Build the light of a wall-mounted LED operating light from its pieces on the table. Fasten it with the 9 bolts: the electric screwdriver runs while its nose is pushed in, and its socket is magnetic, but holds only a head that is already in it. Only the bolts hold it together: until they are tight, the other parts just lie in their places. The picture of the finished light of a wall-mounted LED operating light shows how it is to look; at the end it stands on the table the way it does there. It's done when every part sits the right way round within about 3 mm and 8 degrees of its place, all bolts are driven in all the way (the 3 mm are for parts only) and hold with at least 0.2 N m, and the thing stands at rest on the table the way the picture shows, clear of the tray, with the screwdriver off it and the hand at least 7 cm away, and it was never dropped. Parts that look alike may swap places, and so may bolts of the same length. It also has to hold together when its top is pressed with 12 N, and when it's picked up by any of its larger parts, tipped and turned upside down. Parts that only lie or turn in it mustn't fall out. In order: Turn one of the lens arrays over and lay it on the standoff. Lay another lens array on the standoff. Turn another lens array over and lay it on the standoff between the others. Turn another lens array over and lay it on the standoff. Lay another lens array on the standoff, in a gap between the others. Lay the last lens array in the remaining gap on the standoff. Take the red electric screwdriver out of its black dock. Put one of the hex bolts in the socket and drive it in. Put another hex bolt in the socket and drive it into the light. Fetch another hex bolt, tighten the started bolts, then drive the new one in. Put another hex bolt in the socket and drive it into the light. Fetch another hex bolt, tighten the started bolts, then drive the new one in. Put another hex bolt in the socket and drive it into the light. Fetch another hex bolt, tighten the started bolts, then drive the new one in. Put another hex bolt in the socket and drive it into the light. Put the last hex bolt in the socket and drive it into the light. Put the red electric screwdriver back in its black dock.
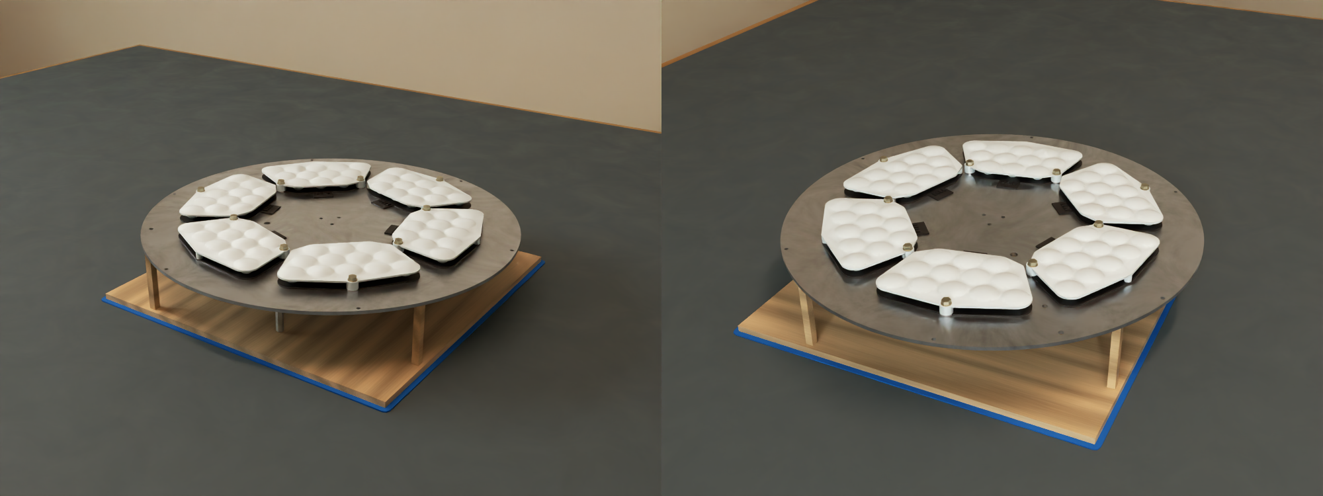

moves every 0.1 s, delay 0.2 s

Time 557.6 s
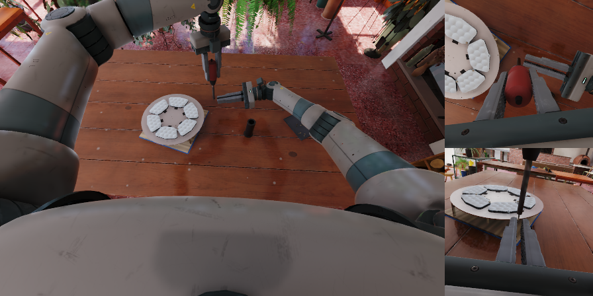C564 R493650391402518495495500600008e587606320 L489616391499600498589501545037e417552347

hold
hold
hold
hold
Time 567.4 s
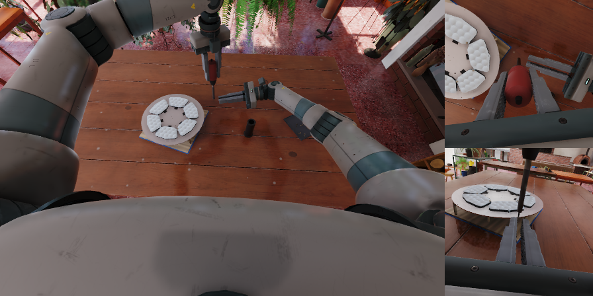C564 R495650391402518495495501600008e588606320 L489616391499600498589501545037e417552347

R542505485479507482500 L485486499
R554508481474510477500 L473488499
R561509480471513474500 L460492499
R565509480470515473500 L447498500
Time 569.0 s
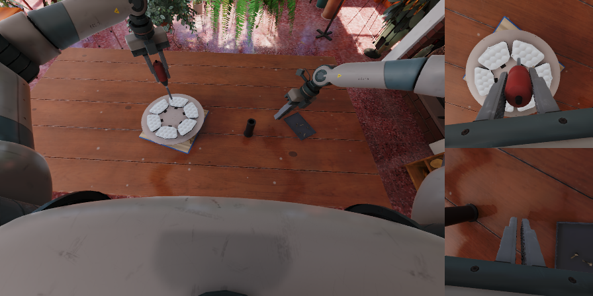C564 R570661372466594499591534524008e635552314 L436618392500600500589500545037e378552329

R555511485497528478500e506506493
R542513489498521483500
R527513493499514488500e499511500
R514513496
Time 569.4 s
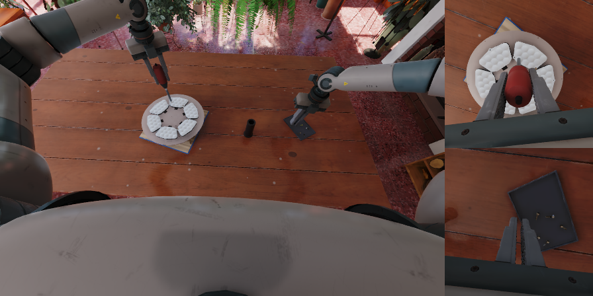C564 R589664367490599500599510492008e638549310 L434621392500600500589500545037e377554329

R506509498
R501504500
hold
L500498498
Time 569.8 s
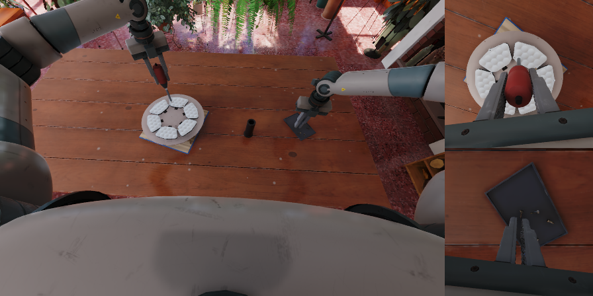C564 R596668365500600499598500480008e638551310 L435621392500600500589500545037e377554329

hold
hold
hold
hold
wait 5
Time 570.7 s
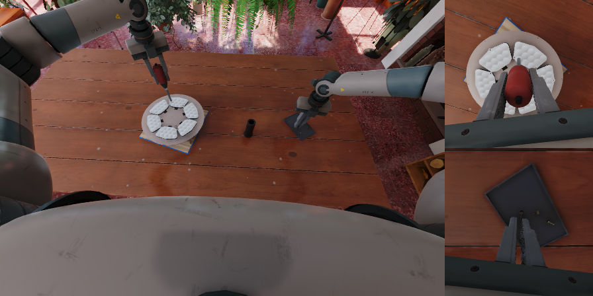C564 R596669366500600500598500480008e638552310 L435621392500600500589500545037e377554329

hold
hold
hold
hold
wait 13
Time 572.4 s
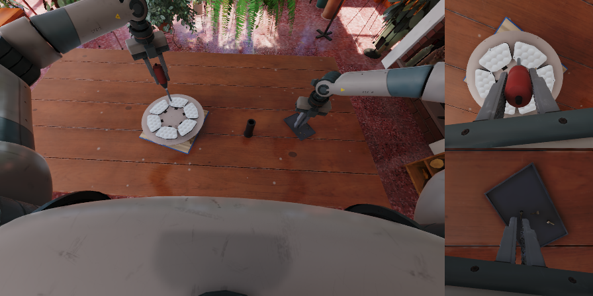C564 R596669366500600500598500480008e638552310 L435621392500600500589500545037e377554329

hold
hold
hold
hold
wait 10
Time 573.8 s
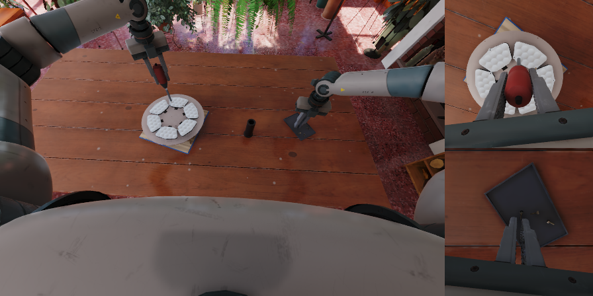C564 R596669366500600500598500480008e638552310 L435621392500600500589500545037e377554329

hold
hold
hold
hold
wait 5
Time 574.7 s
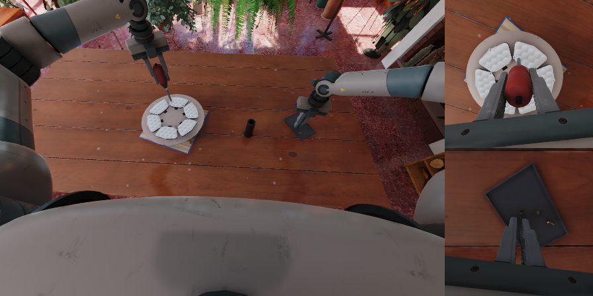C564 R596669366500600500598500480008e638552310 L435621392500600500589500545037e377554329

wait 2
R501500499500501500500 L498498498
R501502500 L496499498
R501504500501501500500 L494500497
R501506500501501500500 L492502495
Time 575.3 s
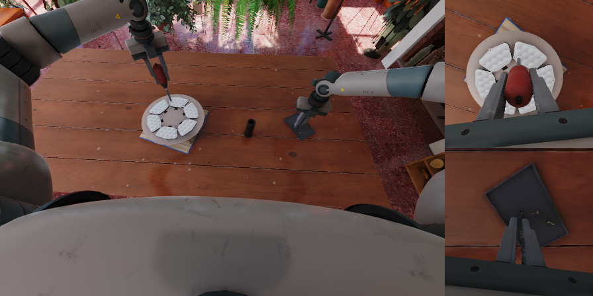C564 R596669366500600499598500480008e638552310 L434621392500600500589500545037e377554329

R501507500 L492503495
R500506500 L494503496
R500505500 L496502498
R500503499500500500503 L498502499
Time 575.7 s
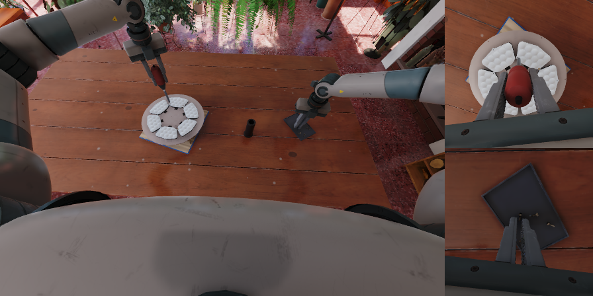C564 R596671366500600500598500479008e638553310 L432622391500600500589500545037e375554327

R500502499500500500503 L499502499
R500500499500500500503
R501499500500500500496
R502499501
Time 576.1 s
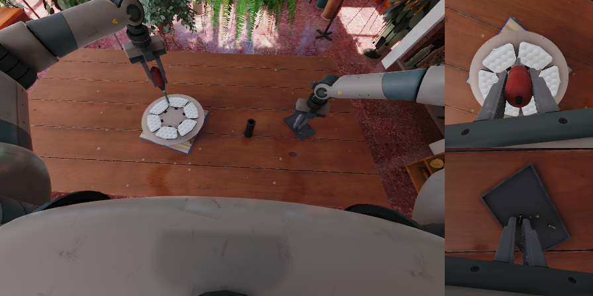C564 R596673366500600500598500479011e637554310 L431624391500600500589500545037e375555327

R502500501
R501501500
hold
hold
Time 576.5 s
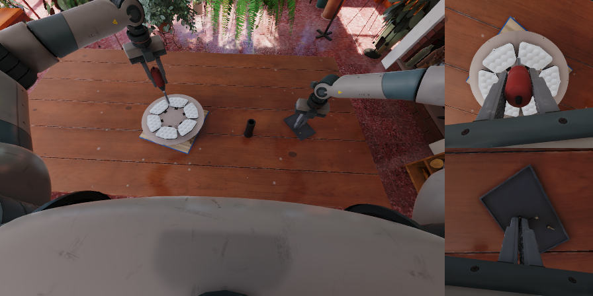C564 R597673367500600500598500479004e637554311 L431624391500600500589500545037e375555327

R500500499500500500495
L500499499
hold
hold
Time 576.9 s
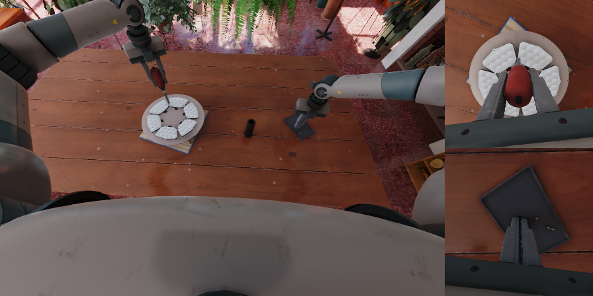C564 R597673367500600500598500479002e637555311 L431624391500600500589500545037e375555327

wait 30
L500498498
L500499498
hold
L500500498
L501501499
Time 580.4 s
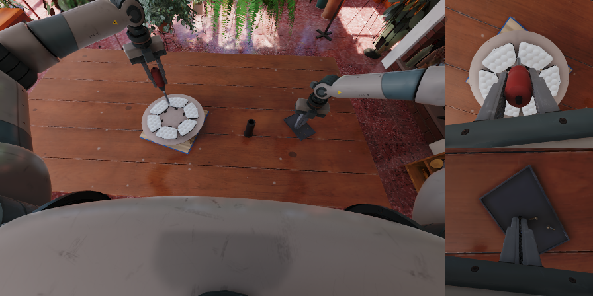C564 R597673367500600500598500479002e637555311 L431624391500600500589500545037e375555327

L501501499
hold
L500499499
hold
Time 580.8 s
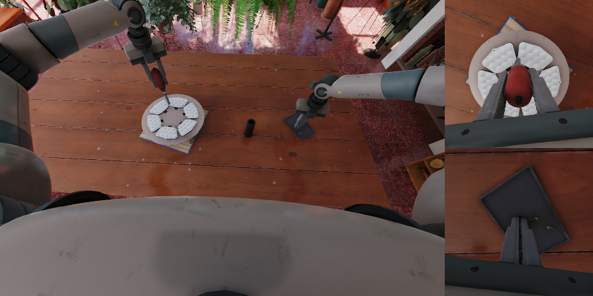C564 R597673367500600500598500479002e637555311 L432625391500600500589500545037e375556327

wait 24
R500497499 L500499499
R499493499 L500501499
R493488501500497502500 L500502499
R485483502501494505500 L500503499
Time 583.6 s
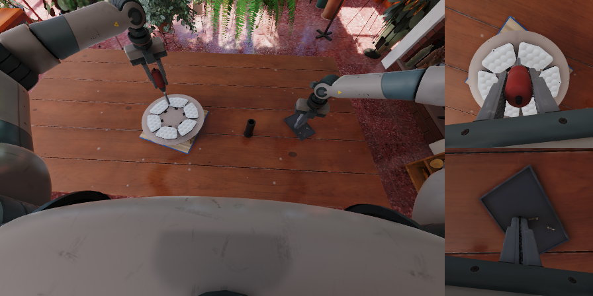C564 R597673367500600500598500479002e637555311 L431625391500600500589500545037e375556327

R471481506501487510500 L500504499
R456481509501480516500 L499504499
R442485512503473521500e493510506
R432489514505469525500
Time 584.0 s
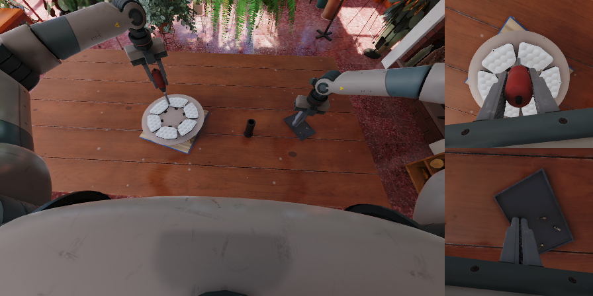C564 R591668368493600500599507487002e637553311 L431626391500600500589500545037e375556327

R426491515508467527500 L499503499
R425490516511467528500
R425489516514468529500 L500503499
R426489516517469529500 L500503498
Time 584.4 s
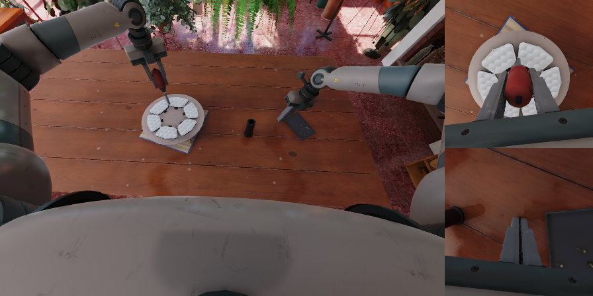C564 R569664373467594498592532522002e635557313 L431626391500600500589500545037e375556327

R426488516519470529500
R428488516521472529500 L500503498501500500500
R427487516523474529500
R427486515525476529500 L499503499
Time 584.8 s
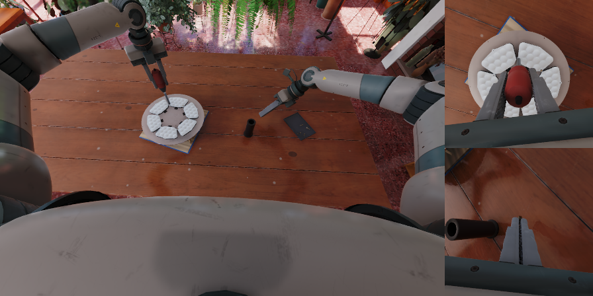C564 R545661378440580497564551558002e629570314 L431626391500600500589500545037e375556327

R427485515527478529500 L499503499
R428485514529480529500
R429485514531482529500e444549506
R431485513531485529500 L499503499
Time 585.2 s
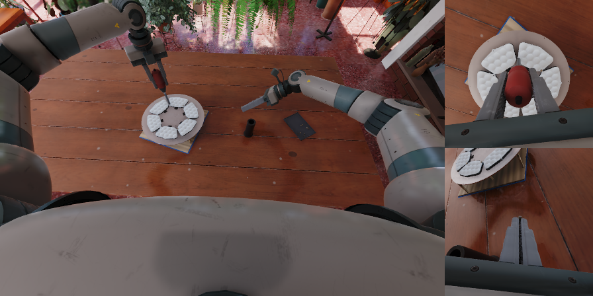C564 R522656384418557495527546585002e618587316 L431626391500600500589500545037e375556327

R436486513530488527500
R443488512528491524500 L500503499
R456491510522495519500 L500503499
R469493507516497513500
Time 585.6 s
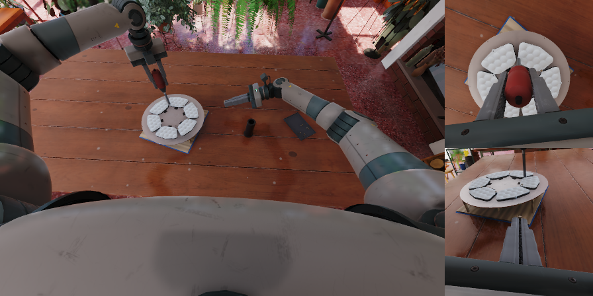C564 R502652388406533495502523597002e600602318 L431626391500600500589500545037e375556327

R483495503509499508500 L500503499
hold
hold
L500503499
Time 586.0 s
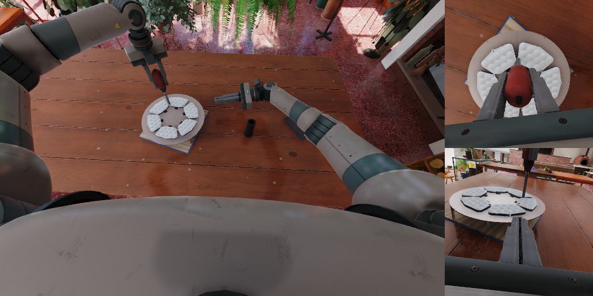C564 R490650391402517495495501600002e585609319 L432626391500600500589500545037e375557327

hold
L500504499
hold
hold
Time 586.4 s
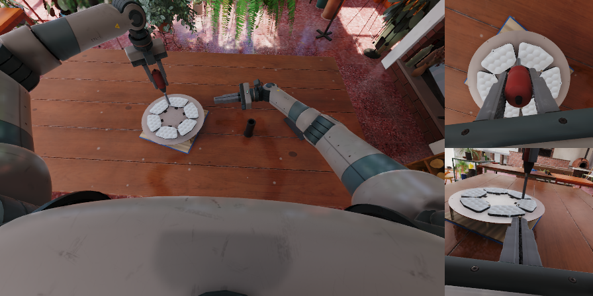C564 R489650391401516495495500600002e584609319 L432626391500600500589500545037e375557327

hold
hold
hold
hold
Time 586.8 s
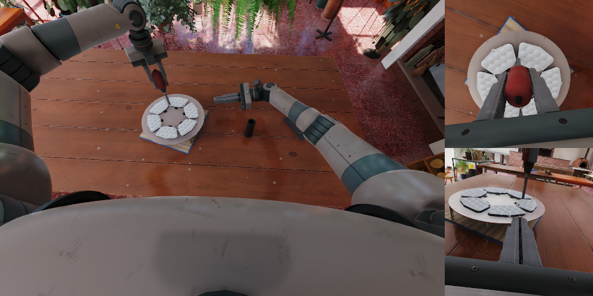C564 R489650391401516495495500600002e584609319 L432627391500600500589500545037e375557327

hold
hold
hold
hold
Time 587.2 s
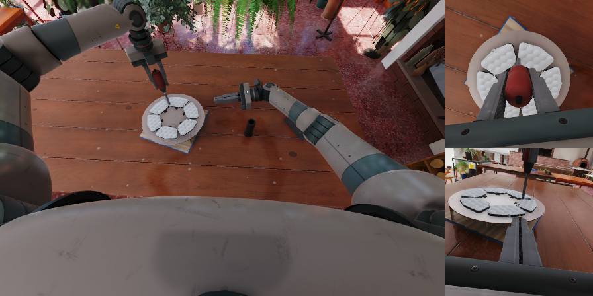C564 R489650391401516495495500600002e584609319 L432627391500600500589500545037e375557327

hold
hold
hold
hold
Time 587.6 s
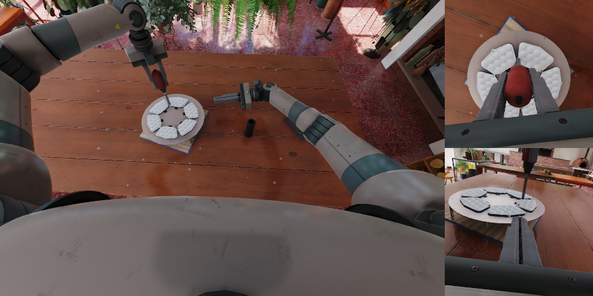C564 R489650391401516495495500600002e584609319 L432627391500600500589500545037e375557327

hold
hold
hold
hold
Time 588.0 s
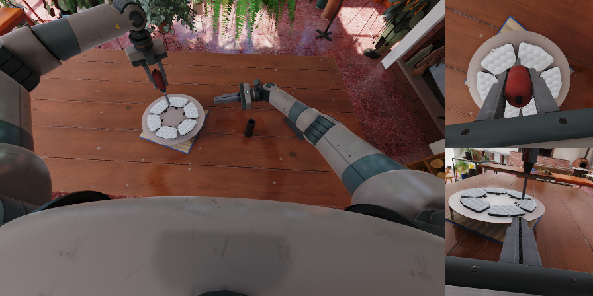C564 R489650391401516495495500600002e584609319 L432627391500600500589500545037e375557327

hold
hold
hold
hold
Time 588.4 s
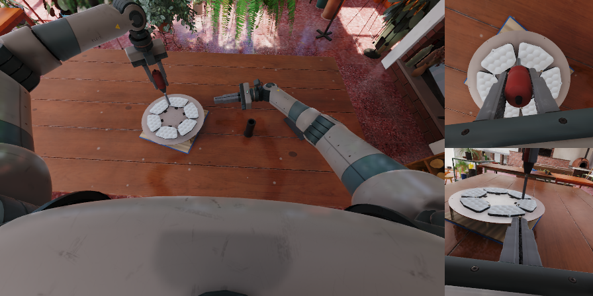C564 R489650391401516495495500600002e584609319 L432627391500600500589500545037e375557327

L500501499
L500499499
L500495499
L501490499
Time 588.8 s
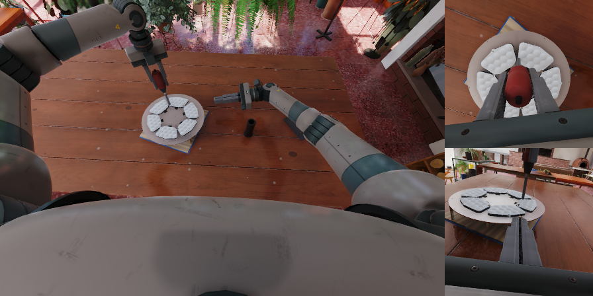C564 R489650391401516495495500600002e584609319 L432627391500600500589500545037e375557327

L504485499
L510479499
R501498498 L520479498
L529485497
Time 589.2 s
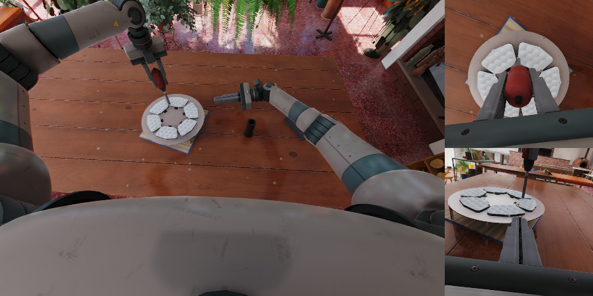C564 R489650390401516495495500600002e584609318 L432625391500600500589500545037e375556326

L536492497
L536497497
L529499497
L520499497
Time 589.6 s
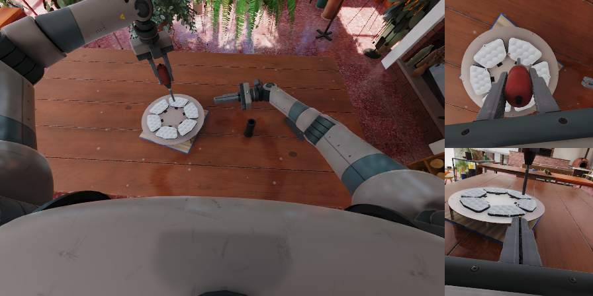C564 R489650391401516495495500600002e584609319 L439620390500600500589500545037e379554330

hold
hold
hold
hold
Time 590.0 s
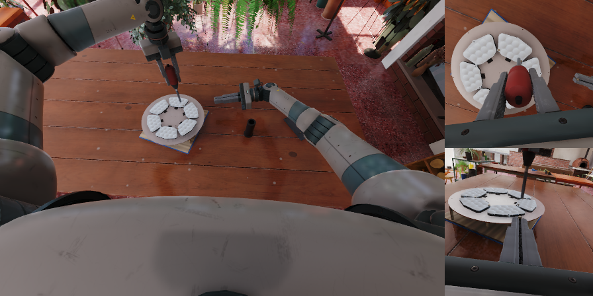C564 R489650391401516495495500600002e584609319 L447620390500600500589500545037e383555333

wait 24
L502499498
L503501497
L505504496
L506506495500500501500
L506507495
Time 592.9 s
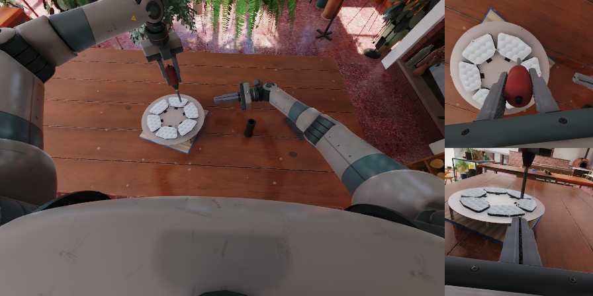C564 R489650391401516495495500600002e584609319 L448621390500600500589500545037e384555333

L505506495
L504505496
L502503497
L501502498
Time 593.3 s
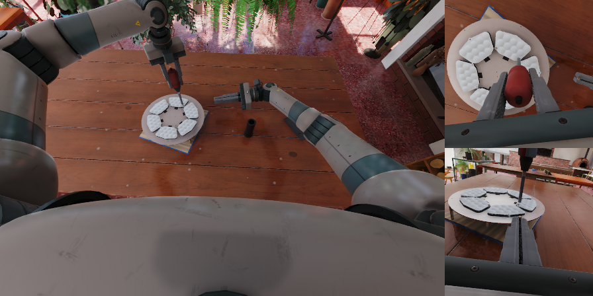C564 R489650391401516495495500600002e584609319 L449623389499600500589501545037e384556333

hold
L500500499
hold
hold
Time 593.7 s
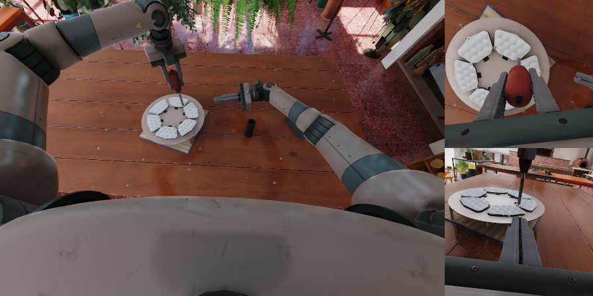C564 R489650391401516495495500600002e584609319 L449625388499600500589500545037e384557333

hold
L500500499500500500500
hold
hold
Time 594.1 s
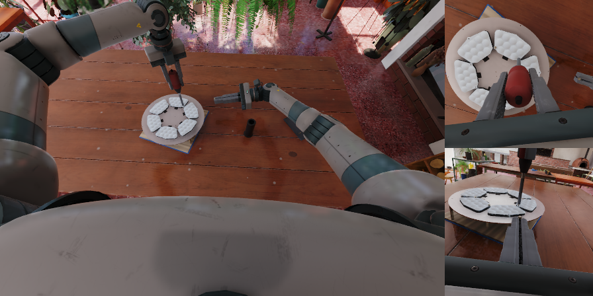C564 R489650391401516495495500600002e584609319 L449625388500600500589500545037e384557333

hold
hold
hold
hold
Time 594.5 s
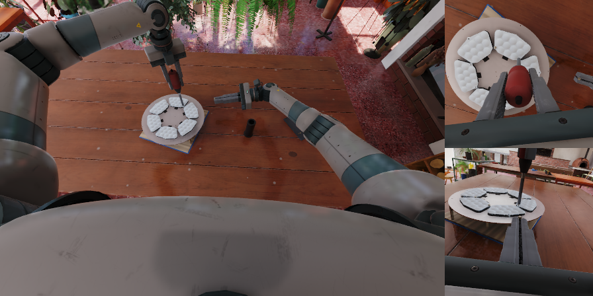C564 R489650391401516495495500600002e584609319 L449625388500600500589500545037e384557333

hold
hold
hold
L501500498
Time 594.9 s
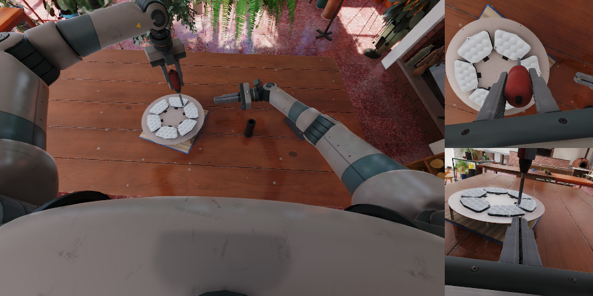C564 R489650391401516495495500600002e584609319 L449625388500600500589500545037e384557333

hold
hold
L501500498
L501501498
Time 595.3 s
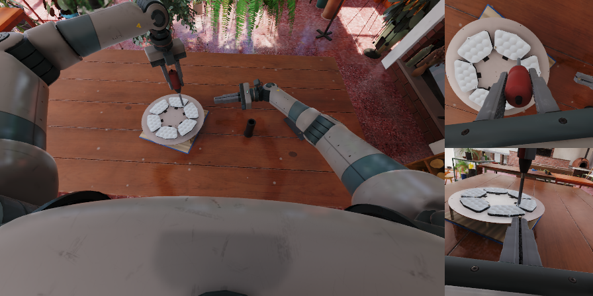C564 R489650391401516495495500600002e584609319 L449625388500600500589500545037e384557333

L501503499
L501504499
L500505499
hold
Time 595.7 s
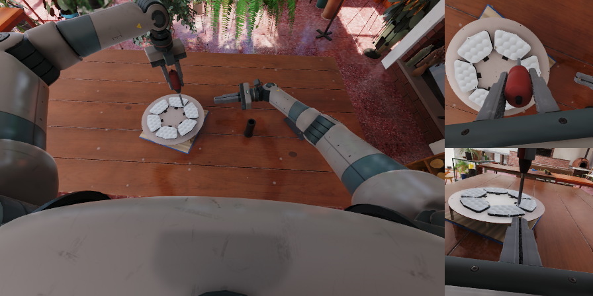C564 R489650391401516495495500600002e584609319 L449625388499600500589500545037e384557333

L500504499
R500499499
hold
L500504498
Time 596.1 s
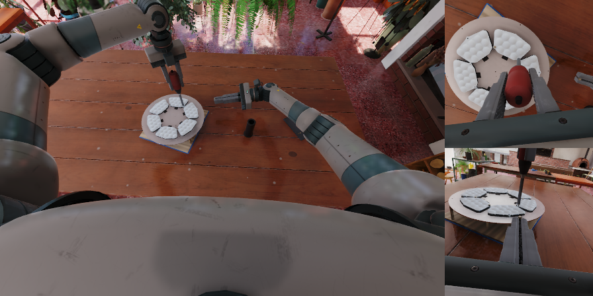C564 R489650391401516495495500600002e584609319 L449626389500600500589501545037e384558333

hold
L499505498
hold
hold
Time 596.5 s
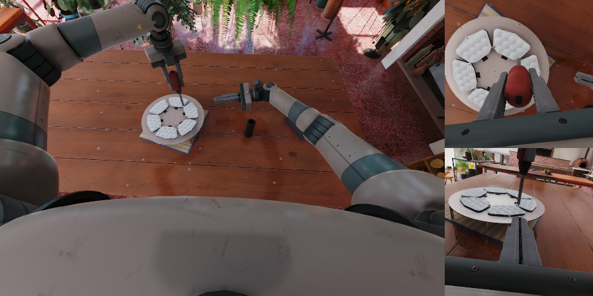C564 R489650391401516495495500600002e584609319 L449626388500600499589500545037e384558333

hold
L499506500
L500506500
hold
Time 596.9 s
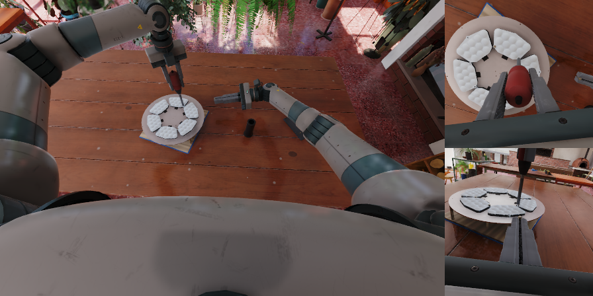C564 R489650391401516495495500600002e583609319 L449626388499600499589501545037e385558334

L500506498
L500505498
hold
hold
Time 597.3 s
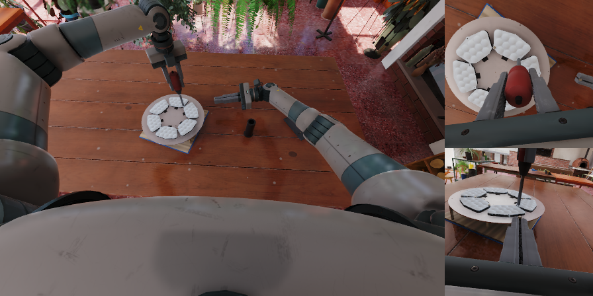C564 R489650391401516495495500600002e584609319 L450626388499600500589501545037e385558334

hold
hold
hold
hold
